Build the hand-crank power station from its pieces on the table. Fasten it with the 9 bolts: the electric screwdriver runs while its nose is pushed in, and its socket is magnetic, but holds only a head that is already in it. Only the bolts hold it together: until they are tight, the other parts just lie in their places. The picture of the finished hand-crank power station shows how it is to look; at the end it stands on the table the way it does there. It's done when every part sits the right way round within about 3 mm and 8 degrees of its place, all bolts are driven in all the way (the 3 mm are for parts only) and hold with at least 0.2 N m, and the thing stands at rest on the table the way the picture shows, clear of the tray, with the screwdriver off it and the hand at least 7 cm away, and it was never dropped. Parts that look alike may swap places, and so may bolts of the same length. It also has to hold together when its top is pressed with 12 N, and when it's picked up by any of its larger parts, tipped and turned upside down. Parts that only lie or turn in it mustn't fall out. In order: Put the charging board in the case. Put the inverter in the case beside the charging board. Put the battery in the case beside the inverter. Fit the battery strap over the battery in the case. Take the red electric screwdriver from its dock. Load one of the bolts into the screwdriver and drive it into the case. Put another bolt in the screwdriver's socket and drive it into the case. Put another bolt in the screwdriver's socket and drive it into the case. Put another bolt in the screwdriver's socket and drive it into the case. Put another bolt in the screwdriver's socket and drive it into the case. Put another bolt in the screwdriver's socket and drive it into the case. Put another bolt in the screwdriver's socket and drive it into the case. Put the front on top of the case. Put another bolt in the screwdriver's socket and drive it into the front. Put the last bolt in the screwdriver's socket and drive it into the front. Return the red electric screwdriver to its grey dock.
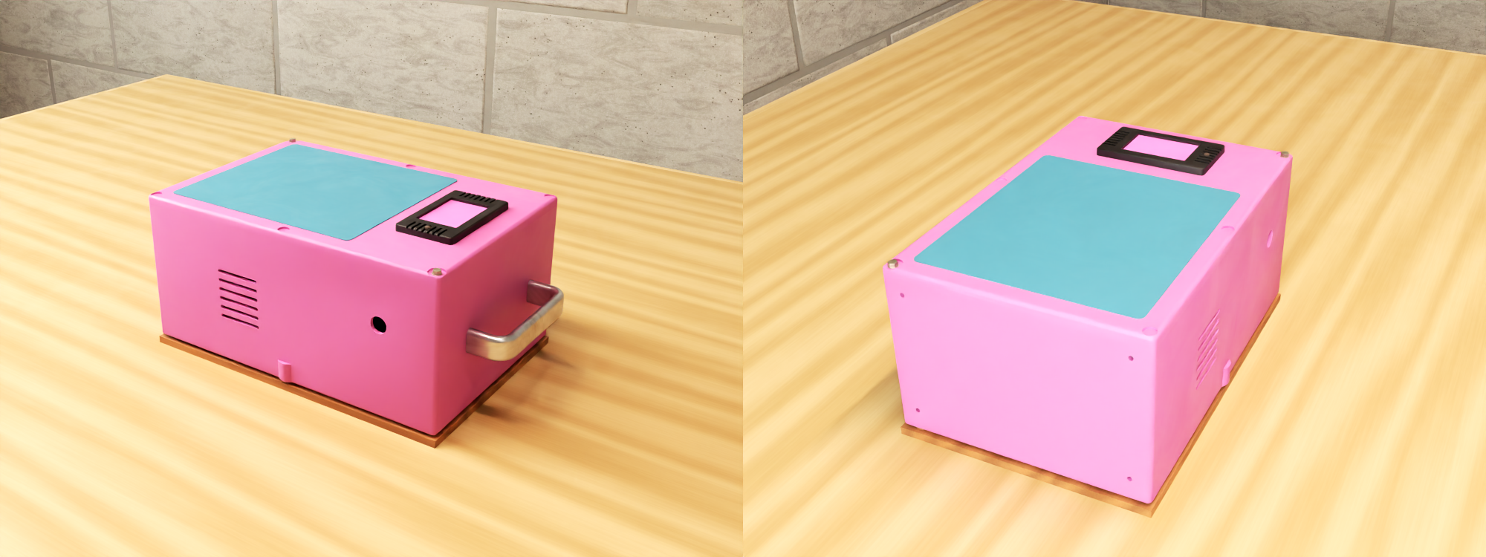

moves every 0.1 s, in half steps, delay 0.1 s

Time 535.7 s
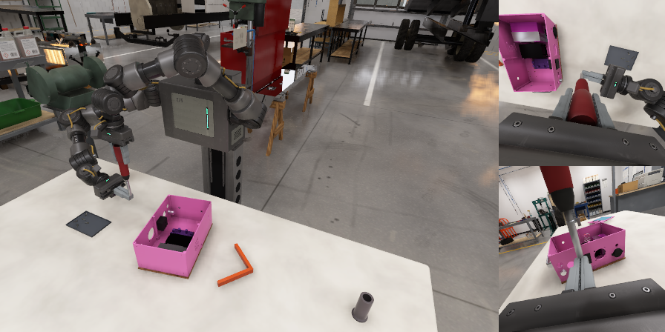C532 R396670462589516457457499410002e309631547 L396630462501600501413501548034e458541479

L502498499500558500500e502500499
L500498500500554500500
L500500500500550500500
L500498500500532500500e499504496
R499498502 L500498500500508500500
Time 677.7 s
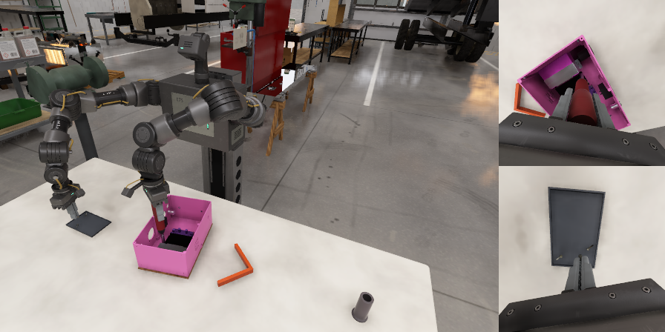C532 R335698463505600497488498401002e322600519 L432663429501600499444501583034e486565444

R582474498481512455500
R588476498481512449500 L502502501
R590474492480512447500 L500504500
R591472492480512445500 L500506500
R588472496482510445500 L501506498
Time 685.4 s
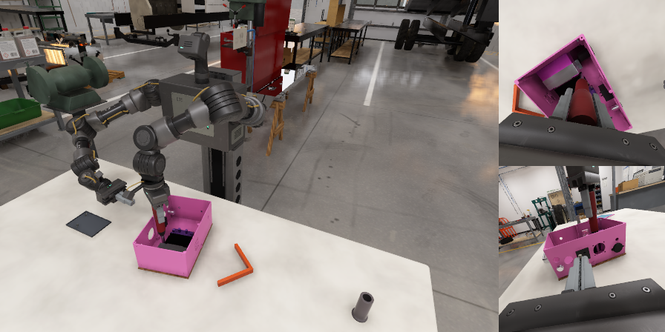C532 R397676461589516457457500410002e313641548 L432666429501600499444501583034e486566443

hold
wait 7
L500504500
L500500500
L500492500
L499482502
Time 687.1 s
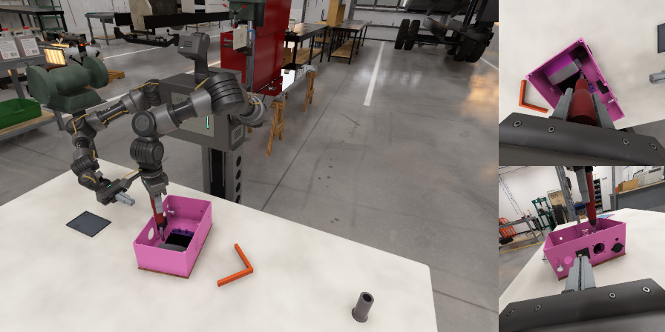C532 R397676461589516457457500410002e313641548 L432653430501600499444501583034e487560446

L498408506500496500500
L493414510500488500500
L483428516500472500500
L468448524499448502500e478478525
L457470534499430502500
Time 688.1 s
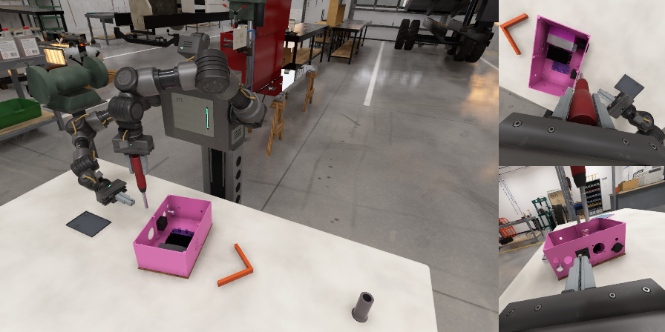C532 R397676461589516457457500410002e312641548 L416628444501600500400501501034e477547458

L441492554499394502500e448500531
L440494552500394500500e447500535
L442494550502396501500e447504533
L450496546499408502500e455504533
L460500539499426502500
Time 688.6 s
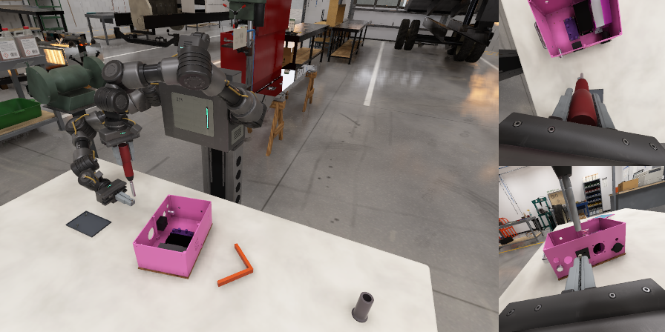C532 R396676461589516457457500410002e313641548 L400627458500600500440501420034e463547466

L474504526500450500500e473508515
L487508511502472501500
L495510503500488500500
L500510500500496500500
L502508501
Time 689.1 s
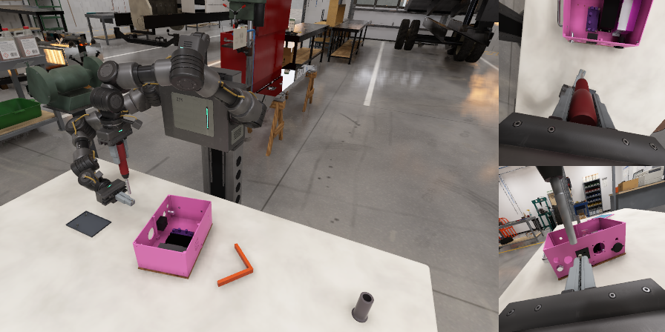C532 R397676461589516457457500410002e313641548 L395629463500600500469500405034e457550469

L502504499
hold
hold
hold
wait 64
R497496503
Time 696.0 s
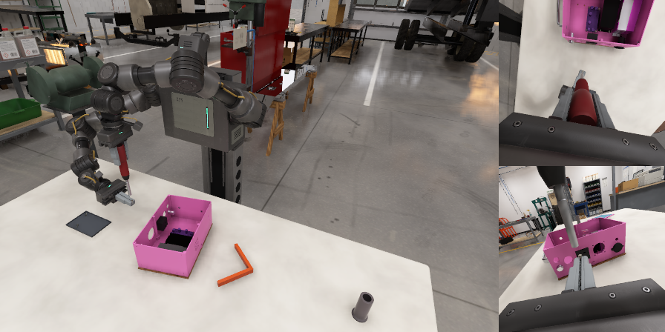C532 R397676461589516457457500410002e313641548 L395630463500600500469500405034e457551469

R495490505
R495482505
R496478505
R499482504
R499486502
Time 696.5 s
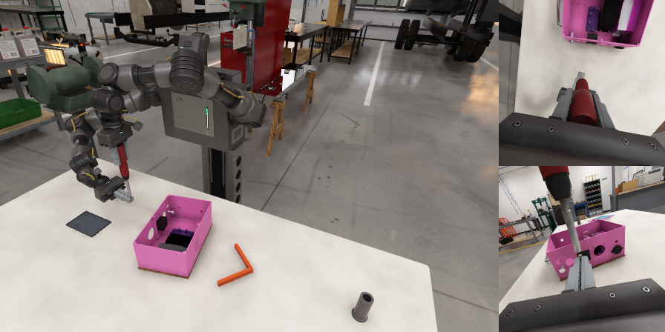C532 R395672462589516457457500410002e311639550 L395630463500600500469500405034e457551469

R499490502
R499494502
R499496502
R500494500
hold
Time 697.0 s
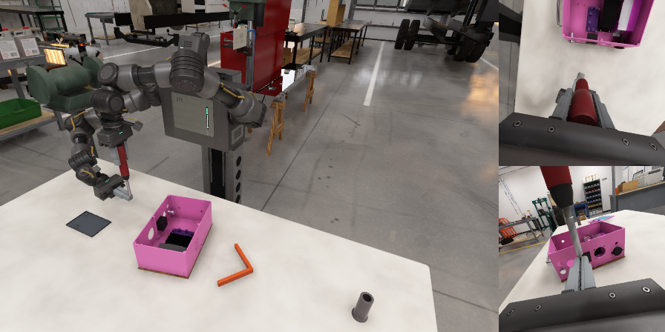C532 R395671462589516457457500410002e311638550 L395630463500600500469500405034e457551469

R502496501
L501498502
R499496502
R498496501
R496496501
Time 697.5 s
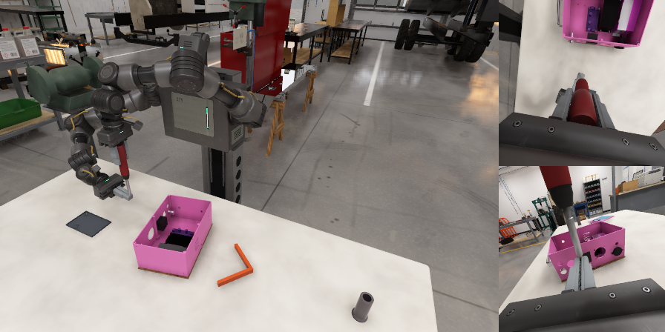C532 R395670462589516457457500410002e310638550 L395630463500600500469500405034e458550469

R499498498
R503498497
R506498500
R507496504
R503496505
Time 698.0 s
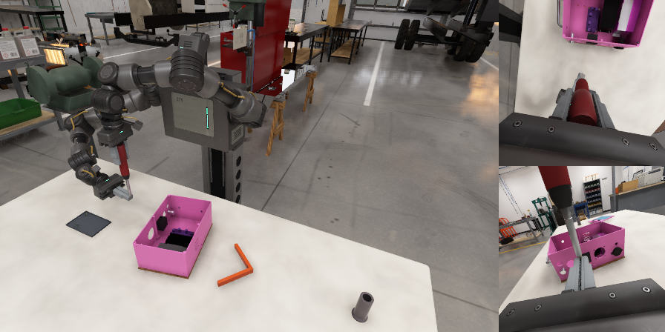C532 R395670462589516457457500410002e310638550 L395630463501600500469500405034e457550469

R496496505
R496496501 L500502500500506500500
R497496497 L502502501500516500500
R499496496 L502502501498528499500
R503496497 L502502501500538500500
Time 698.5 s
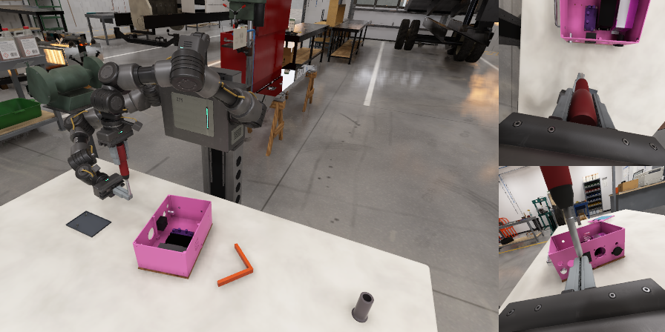C532 R395670462589516457457500410002e310638551 L395629463500600500462500408034e458550469

R504498499 L501502502501548498500
L501502502500554500500
L501500502500558500500
L502500501500558500500e503486513
L502500501500558500500
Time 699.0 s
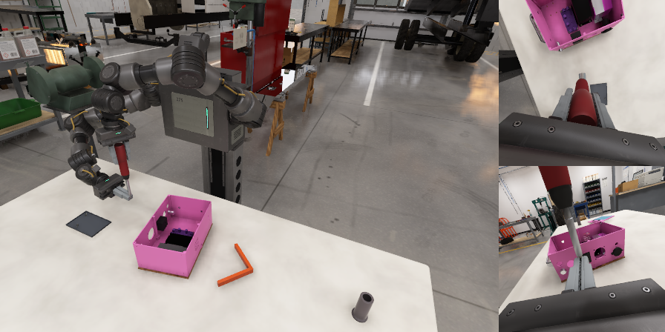C532 R395670462589516457457500410002e310638550 L396629463500600500425500434034e458548471

L502500501500558500500
L501500502500558500500
L501500502500558500500
L501500502500556500500
R500496500 L501502502501556498500
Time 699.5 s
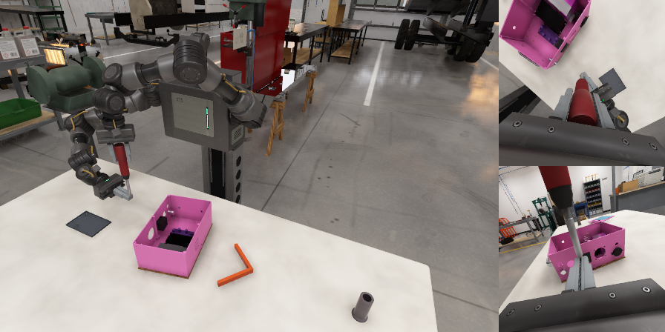C532 R395670462589516457457500410002e310638550 L396630463500600500402500481034e459545473

L502502501501556498500e498488516
L502502501500556500500
R502496501 L502500499500558500500
L502500499500558500500
L502502499500556500500
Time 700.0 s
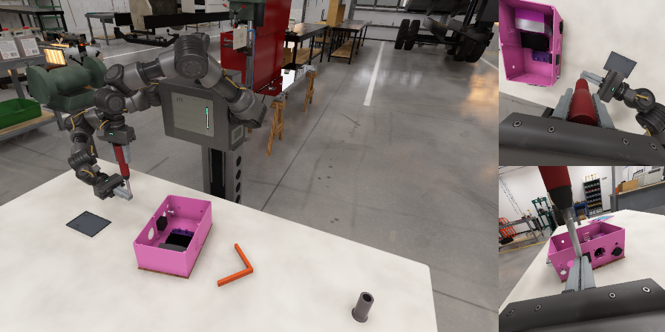C532 R395670462589516457457500410001e310638550 L396630462500600500405500532034e459542477

L502502501500556500500
R500496500 L502500501500558500500e499498502
L502500501500558500500
L502502501500552500500e499504496
L502502501500546500500
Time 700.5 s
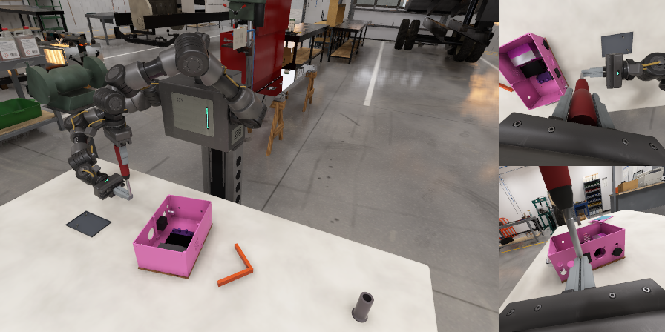C532 R395670462589516457457500410001e310638550 L396629462500600500434500575034e460540478

hold
L499500502501502498500
L499500502501494498500
R499496502
hold
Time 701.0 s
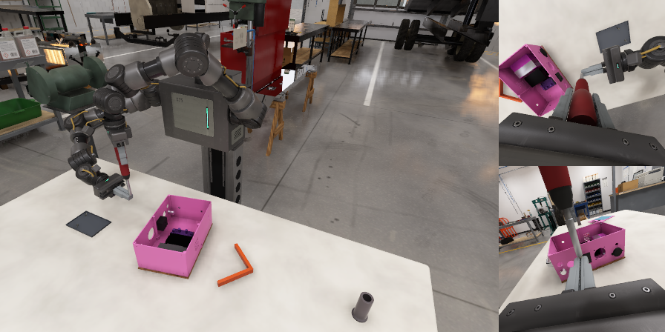C532 R395670462589516457457500410001e310638550 L396629462500600500445500583034e459540479

R502496501 L502502501500498500500
hold
hold
hold
hold
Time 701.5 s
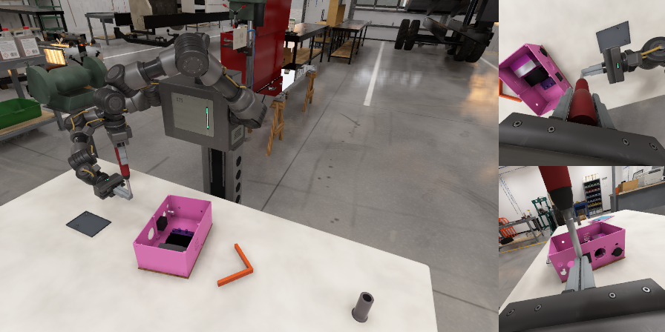C532 R395670462589516457457500410001e310638550 L396629462500600500445500583034e459540478

hold
hold
hold
hold
hold
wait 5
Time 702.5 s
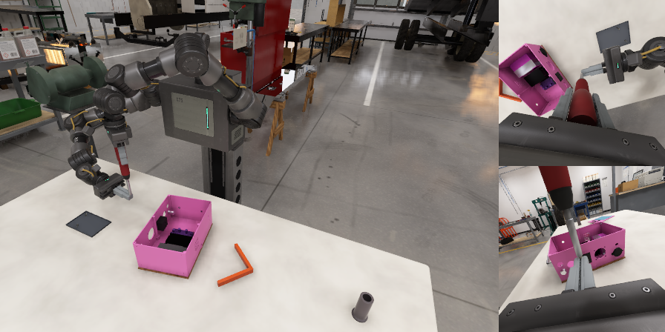C532 R395670462589516457457500410001e310638550 L396629462500600500445500583034e459540478

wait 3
R500502500
R499508502
R499516502
R500522500
R502522499 L500496500
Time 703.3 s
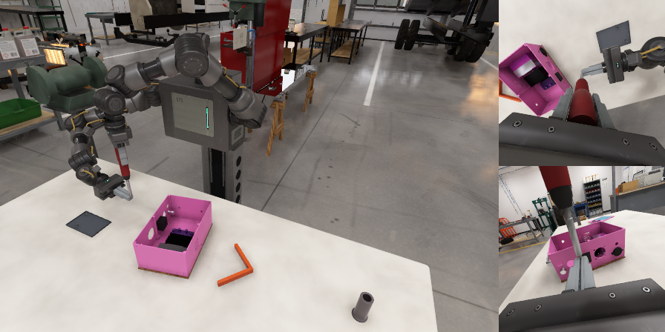C532 R395671462589516457457499410001e311639550 L396630462500600500444500583034e459541478

R500518500
R499514502 L504496501
R501508502 L505496504
R502504501 L505496504
L503498503
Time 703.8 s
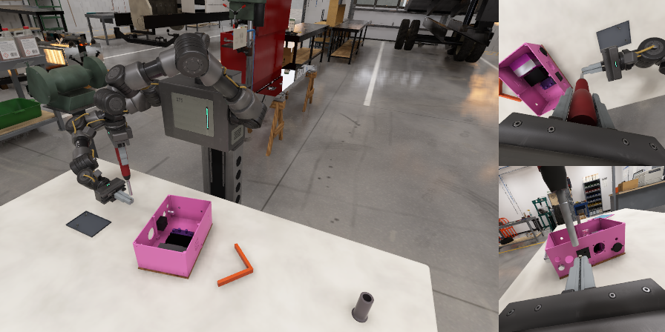C532 R395675462589516457457500410001e312641550 L396630462500600500444500583034e460540478

hold
hold
L502498501
hold
hold
hold
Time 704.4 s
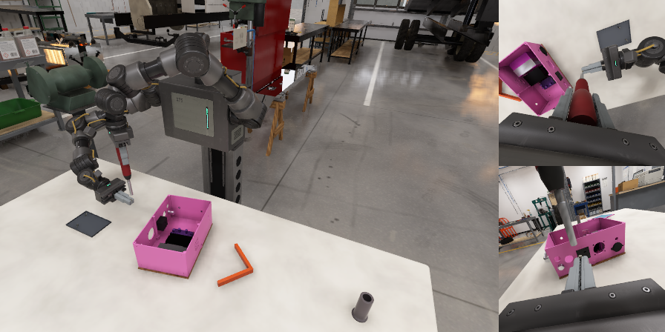C532 R395676462589516457457500410002e312641550 L397630463500600500444500583034e460540478

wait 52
R502496501
R503492503
R505486504
R507482504
R506482502
R504486501
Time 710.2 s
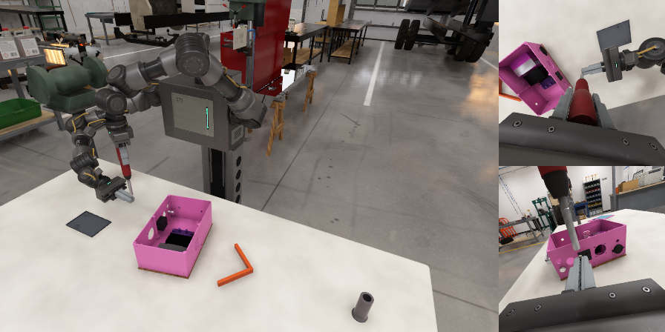C532 R396673463589516457457500410002e311640550 L397630463500600500444500583034e460540478

R502490501
R502492501
R502494501
R501496502
hold
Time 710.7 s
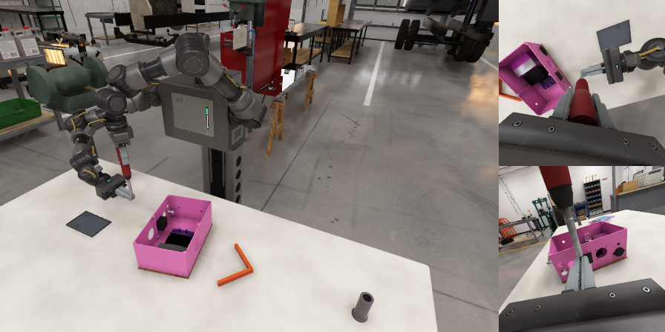C532 R397671463589516457457500410002e311639550 L397630463500600500444500583034e460540478

R499498502
hold
R500498500 L502498501
R501498498
R501498496
R502498499
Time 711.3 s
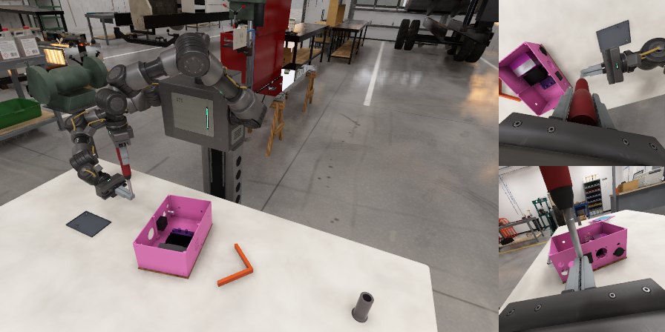C532 R397670463589516457457500410002e311639550 L397630463500600500444500583034e460540478

R504498501
R501498504
R498500506
R495498503
R496498499 L502498501498500499500
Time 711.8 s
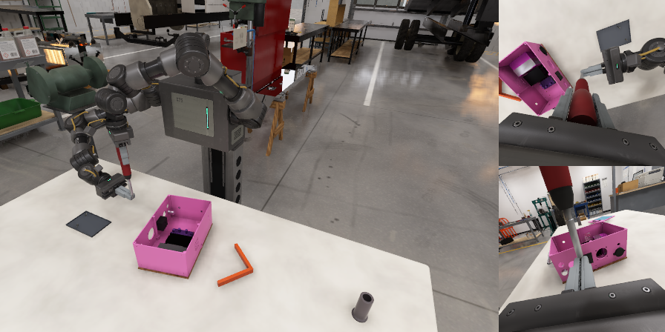C532 R397670463589516457457500410002e311639551 L397630463500600501444500583034e460540478

R499498496 L502498501498496499500
R505498497 L502498501499488498500
R504496499 L500500500501476498500
R501496502 L499500502501466498500
L499500502500456500500
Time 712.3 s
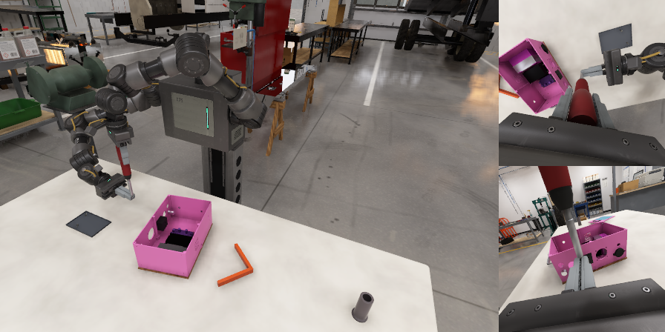C532 R397670462589516457457500410002e311639550 L397630463501600500437501578034e460540478

L500500500500448500500
L501500498500442500500
R500498500 L500502500499442502500
L500502500499444502500
R502496501 L500500500500444500500
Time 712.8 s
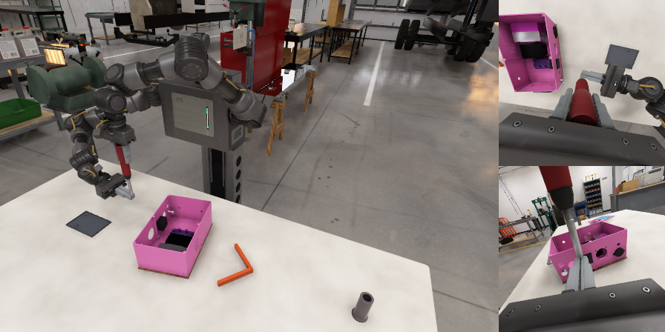C532 R397670463589516457457500410001e311638550 L397630463500600500409500541034e460543474

L500500500500442500500
L500500500498442499500
L500500500500444500500
L500500500499444502500
L500498500499442502500
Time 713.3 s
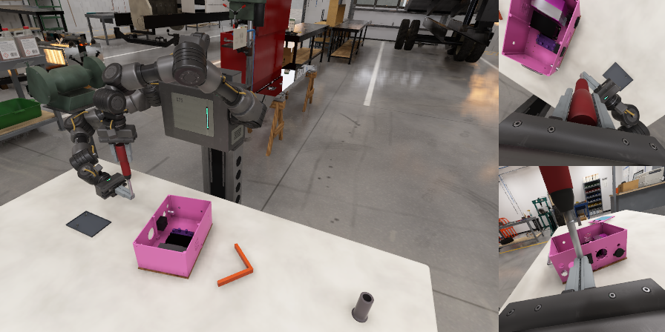C532 R397670463589516457457500410001e311638550 L397630463501600500401501485034e459547471

L500498500499442502500e500508494
L499500502500442500500
L499500502500444500500
L499498502499444502500
L500498500499444502500e501500496
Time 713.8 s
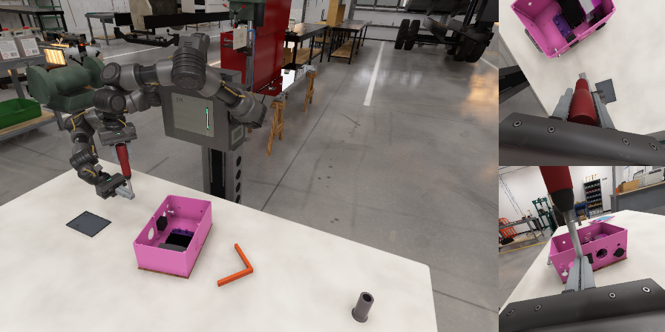C532 R397670463589516457457500410001e311639550 L397630463501600500419501441034e458549469

L498498499500442500500
R500500500 L498498499500442500500e498502499
R500502500 L498500501499446502500e501500498
L500500500499450502500e504496499
L502498501500468500500
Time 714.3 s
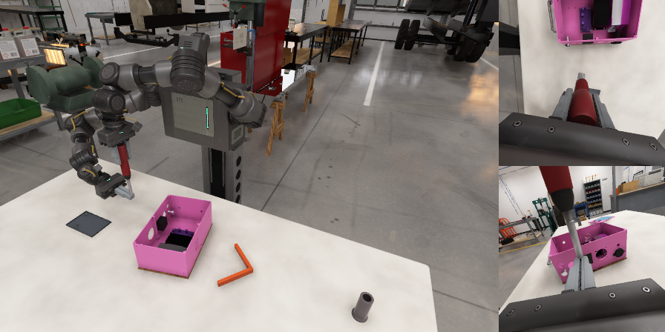C532 R397670463589516457457500410002e311638550 L396630463501600500458500409034e458550469

R502498501 L500498500499492502500
L499498502499504502500
hold
R502498501
hold
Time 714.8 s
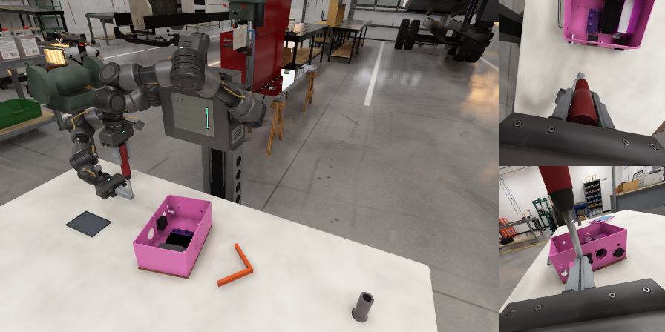C532 R397670463589516457457500410001e311639550 L396630464501600499469500405034e458550469

hold
hold
hold
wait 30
R502500501500500500515
R502500501500500500511
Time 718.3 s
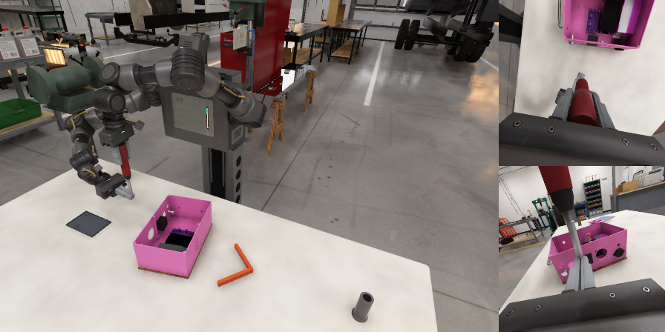C532 R397670463589516457457500410001e311638550 L396630464501600499469500405034e458550469

hold
hold
hold
R498500501
R495500505 L502498501500502500500
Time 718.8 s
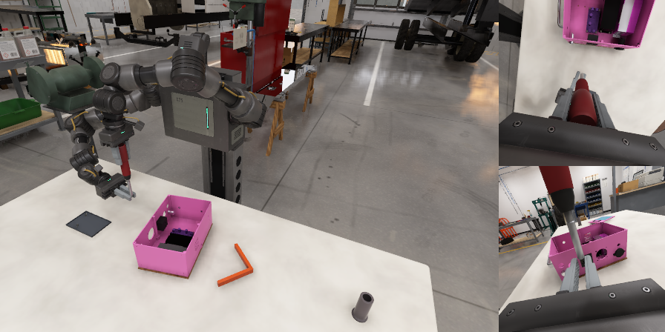C532 R397670463589516457457500410012e311639550 L396630464500600500469500405034e458550469

R490500506 L506498493500510500500
R485502508 L512498487500520500500
R478504513503500505500 L522498473500542500500
R470506519505500512500 L532500459501564498500e526482495
R458510530510500524500 L541498449501580498500
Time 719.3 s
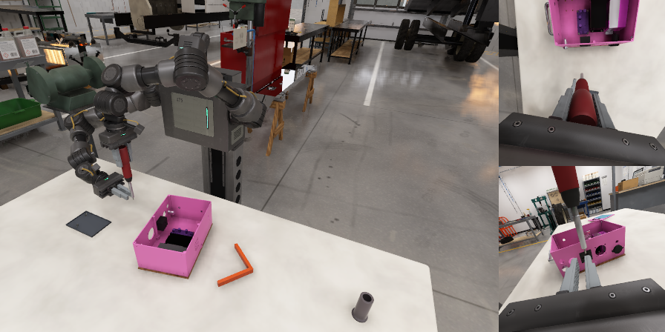C532 R393671465589519457457500410012e309637553 L399630459500600500448500414034e461549467

R446516543517500536500 L545496444500590500500
R432518552523500550500 L548496441500594500500
R426518556528500558500 L546496438500596500500e531478500
R425518560529500558500 L544496438499600498500
R426516563528500558500 L544496438499602498500e528500483
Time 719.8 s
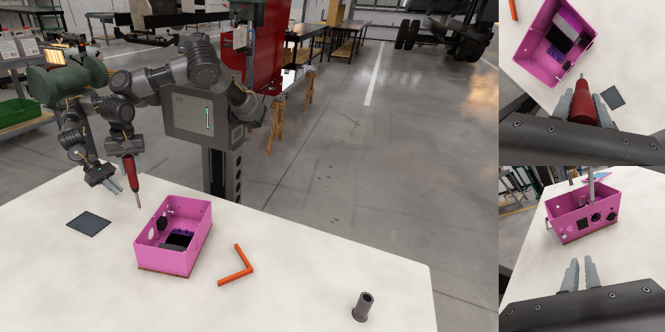C532 R377675477573558464456499410012e303621559 L411631444501600500402501480034e470544466

R422516563529498558500 L545496436501602498500e531518463
R418516564531498561500 L545502436501598498500e530524459
R416516564530500562500 L542506439500590500500e528520468
R415512566528500562500 L540508447500582500500e526524468
R423508561526500555500e516444459 L532520459501566498500e521528469
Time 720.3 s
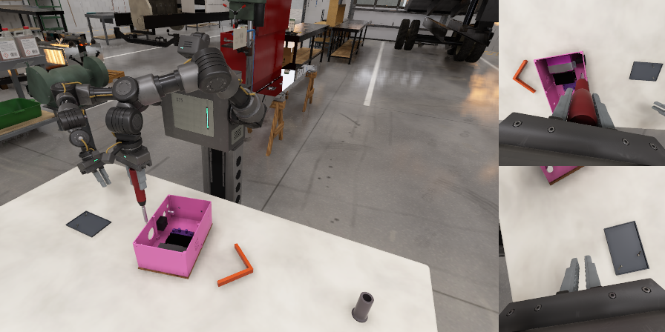C532 R356679493533593483457499410012e302603557 L422631427501600499422501562034e477547459

R433506554524500546500e518440457 L525538470501548498500
R452504538519498534500 L511560482501528498500
R468502524512498524500e517466469 L503576490500512500500e500548469
R482502512506500514500 L499576498e501558465
L500564500
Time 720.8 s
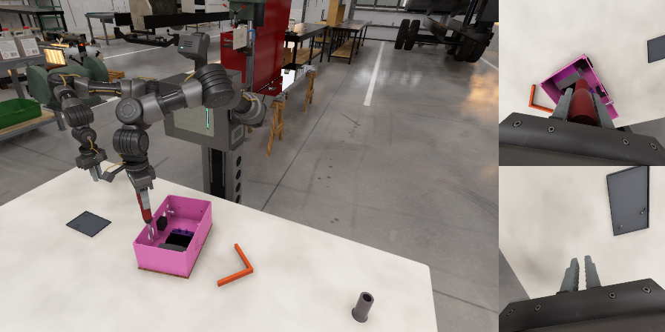C532 R342680504501600499458499409012e305592549 L426646421502600499444502583034e480556451

L501546502
R501498502 L503532503
L503516505
L501506502
hold
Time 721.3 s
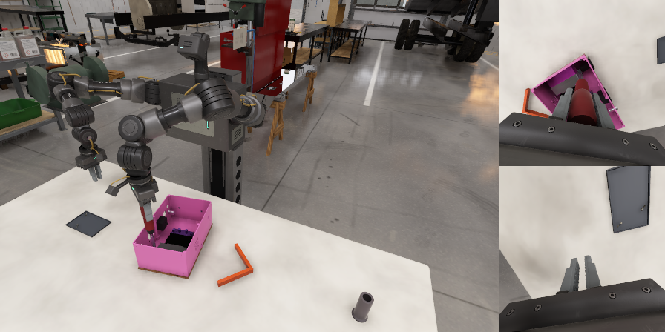C532 R342680504500600499457499410012e306590548 L426656421502600499444502583034e480564446

L502498501
hold
hold
hold
hold
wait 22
